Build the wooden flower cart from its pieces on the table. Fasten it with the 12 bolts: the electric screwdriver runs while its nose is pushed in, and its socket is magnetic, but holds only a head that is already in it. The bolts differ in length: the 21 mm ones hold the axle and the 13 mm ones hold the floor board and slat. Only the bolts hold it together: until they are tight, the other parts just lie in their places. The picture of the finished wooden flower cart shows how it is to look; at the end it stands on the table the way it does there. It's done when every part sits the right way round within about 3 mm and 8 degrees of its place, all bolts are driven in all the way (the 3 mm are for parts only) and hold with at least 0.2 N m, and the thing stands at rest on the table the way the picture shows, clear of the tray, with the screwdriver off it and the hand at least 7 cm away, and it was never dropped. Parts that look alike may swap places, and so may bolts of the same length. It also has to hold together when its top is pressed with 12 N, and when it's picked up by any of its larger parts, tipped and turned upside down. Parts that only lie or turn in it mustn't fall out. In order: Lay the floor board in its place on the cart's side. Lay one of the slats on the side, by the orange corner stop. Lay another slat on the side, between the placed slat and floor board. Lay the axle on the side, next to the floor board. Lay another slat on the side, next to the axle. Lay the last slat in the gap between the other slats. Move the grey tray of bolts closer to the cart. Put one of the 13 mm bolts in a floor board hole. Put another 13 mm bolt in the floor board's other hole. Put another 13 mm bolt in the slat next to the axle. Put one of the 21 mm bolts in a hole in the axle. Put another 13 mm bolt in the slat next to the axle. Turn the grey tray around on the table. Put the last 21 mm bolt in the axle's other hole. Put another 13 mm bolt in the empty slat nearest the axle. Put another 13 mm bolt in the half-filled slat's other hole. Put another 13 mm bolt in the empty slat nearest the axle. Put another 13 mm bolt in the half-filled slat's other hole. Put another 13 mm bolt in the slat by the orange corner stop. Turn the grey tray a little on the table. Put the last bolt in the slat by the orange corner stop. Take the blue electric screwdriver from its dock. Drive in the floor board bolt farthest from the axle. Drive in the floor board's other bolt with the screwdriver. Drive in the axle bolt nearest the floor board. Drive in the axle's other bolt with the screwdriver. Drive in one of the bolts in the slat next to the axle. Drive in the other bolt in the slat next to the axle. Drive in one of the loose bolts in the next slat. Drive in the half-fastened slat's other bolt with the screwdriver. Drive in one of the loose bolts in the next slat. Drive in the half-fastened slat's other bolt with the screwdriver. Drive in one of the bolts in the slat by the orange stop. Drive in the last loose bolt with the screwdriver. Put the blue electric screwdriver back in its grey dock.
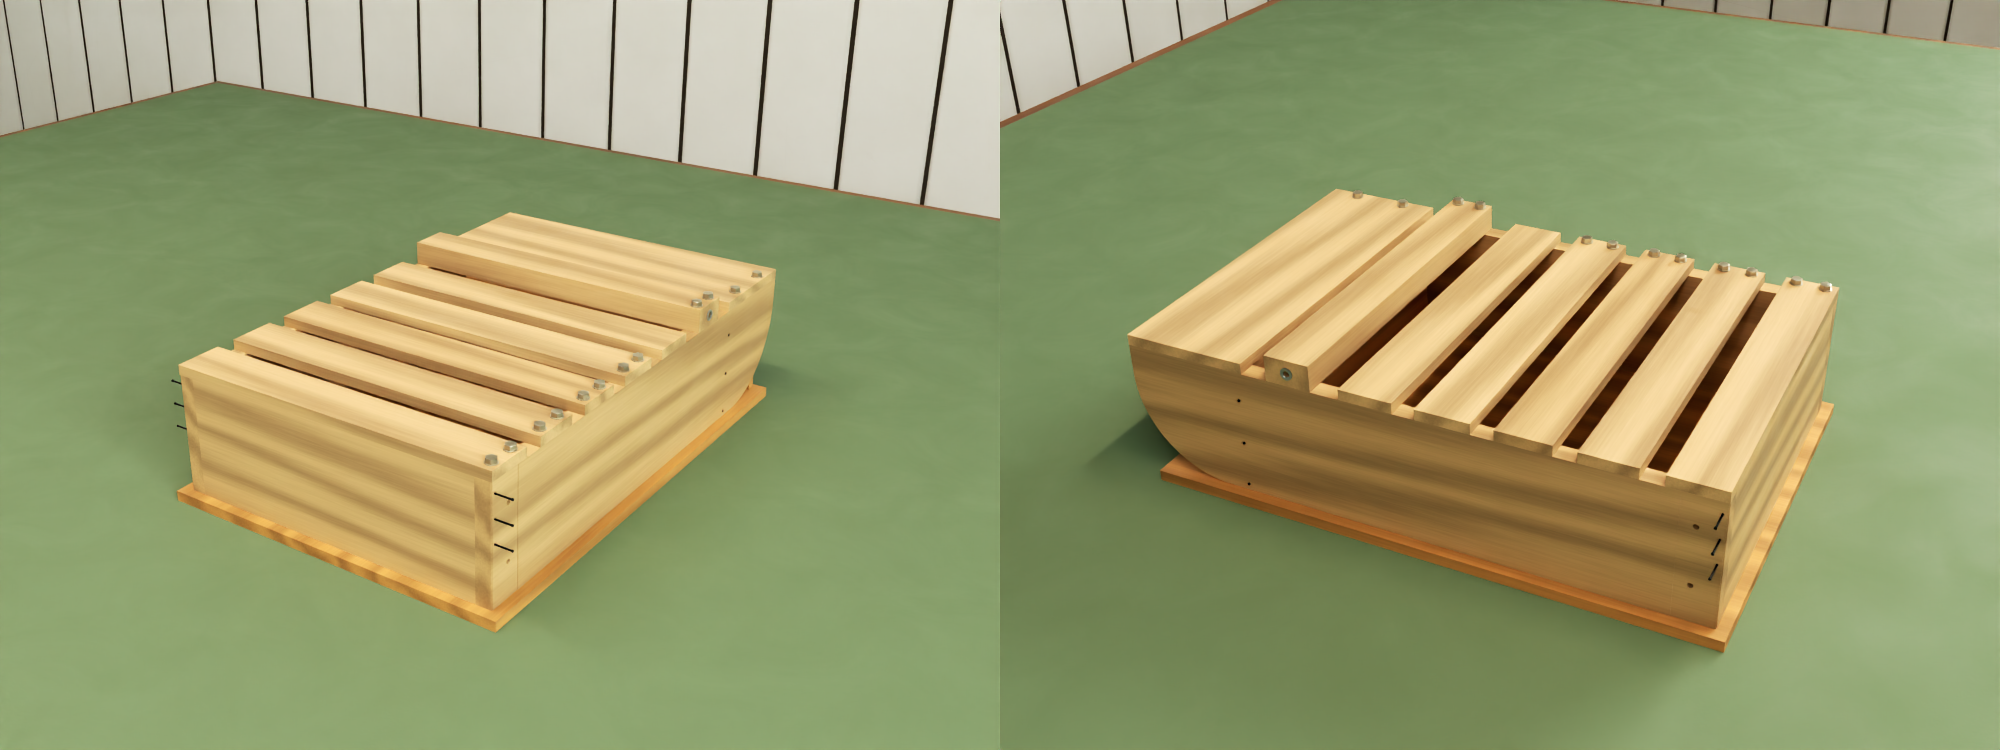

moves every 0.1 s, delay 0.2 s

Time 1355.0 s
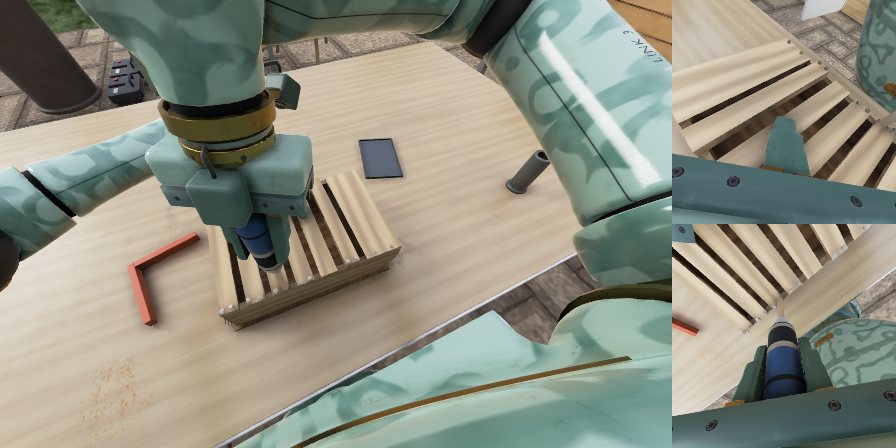C557 R481561281498598479600500491032e543519330 L487591316574557465457500410000e412549272 E476557

hold
R500504501
hold
R500505500
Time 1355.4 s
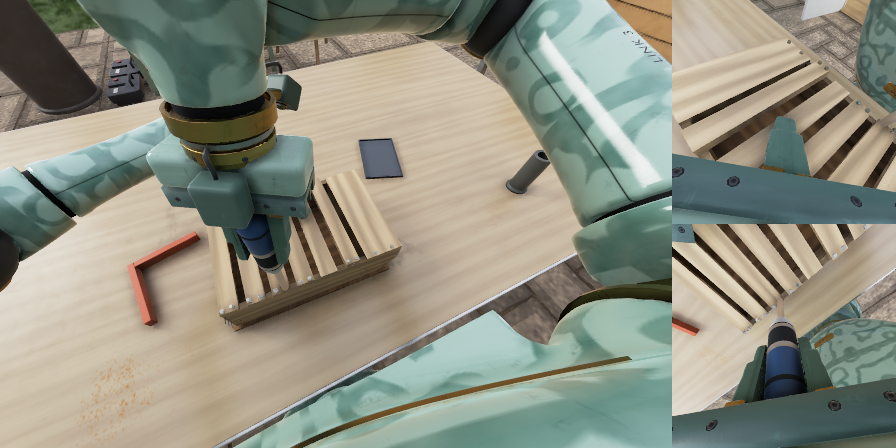C557 R481561281498598479600500491032e543519330 L487591316574557465457500410000e412549272 E476557

hold
hold
R500504501
hold
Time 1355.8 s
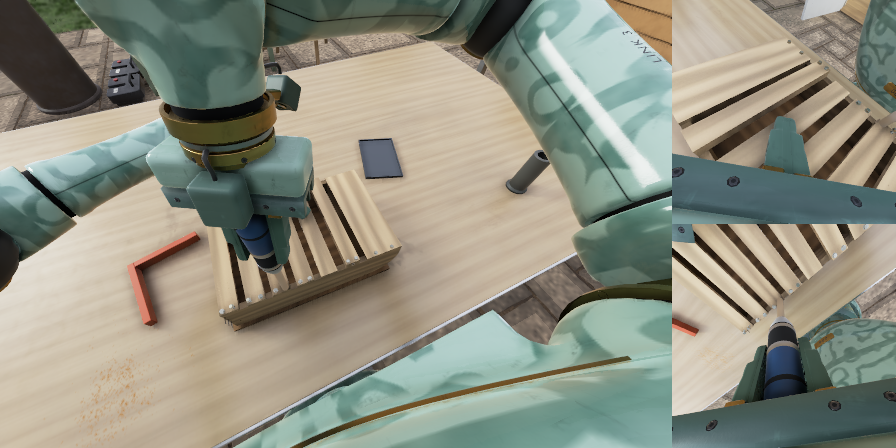C557 R481561281498598480600500491032e543519330 L487591316574557465457500410000e412549272 E476557

hold
hold
hold
hold
